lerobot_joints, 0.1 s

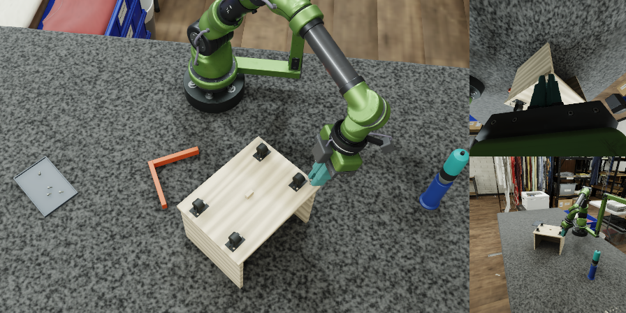R joints -54 30 -12 79 -39 94 85, 361 282 192, 12 -28 -95, 92 38 0, 6. Camera 894 192 1108, -52 -8 -85, -13 99 -1
{"j1.pos": -53.9, "j2.pos": 30.1, "j3.pos": -12.2, "j4.pos": 78.7, "j5.pos": -38.8, "j6.pos": 93.7, "j7.pos": 85.3, "grip.pos": 6}

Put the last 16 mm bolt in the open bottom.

{"j1.pos": -53.8, "j2.pos": 29.9, "j3.pos": -12.1, "j4.pos": 78.9, "j5.pos": -38.6, "j6.pos": 93.7, "j7.pos": 85.0, "grip.pos": 0}
